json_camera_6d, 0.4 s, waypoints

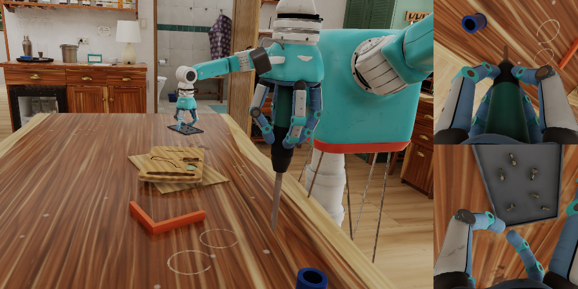R -130 -80 1461, -4 94 33, 95 13 -28, 8, tips 0 -11 111, 96 0 108, 0 10 111, -93 0 111. L 95 -12 486, -5 95 31, -99 -1 -15, 25, tips 0 19 123, 19 0 122, 0 -19 123, -20 0 123. Base. Camera 1166, 5 -95 -30
{"right": {"position": [-0.130, -0.080, 1.461], "rotation": [0.305, -0.304, 0.902, 0.952, 0.134, -0.277], "gripper": 0.008, "thumb": [0.000, -0.011, 0.111], "index": [0.096, 0.000, 0.108], "middle": [0.000, 0.010, 0.111], "ring": [-0.093, 0.000, 0.111]}, "left": {"position": [0.095, -0.012, 0.486], "rotation": [0.143, 0.310, -0.940, -0.988, -0.007, -0.153], "gripper": 0.025, "thumb": [0.000, 0.019, 0.123], "index": [0.019, 0.000, 0.122], "middle": [0.000, -0.019, 0.123], "ring": [-0.020, 0.000, 0.123]}, "base": [0.000, 0.000, 0.000]}

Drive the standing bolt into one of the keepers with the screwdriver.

{"right": {"position": [-0.130, -0.080, 1.461], "rotation": [0.305, -0.304, 0.902, 0.952, 0.134, -0.277], "gripper": 0.008, "thumb": [0.000, -0.011, 0.111], "index": [0.097, 0.000, 0.108], "middle": [0.000, 0.011, 0.111], "ring": [-0.097, 0.000, 0.108]}, "left": {"position": [0.034, -0.041, 0.631], "rotation": [0.143, 0.312, -0.939, -0.988, -0.008, -0.153], "gripper": 0.010, "thumb": [0.000, -0.009, 0.103], "index": [-0.017, -0.003, 0.095], "middle": [0.002, 0.021, 0.091], "ring": [0.020, -0.003, 0.090]}, "base": [0.000, 0.000, 0.001]}
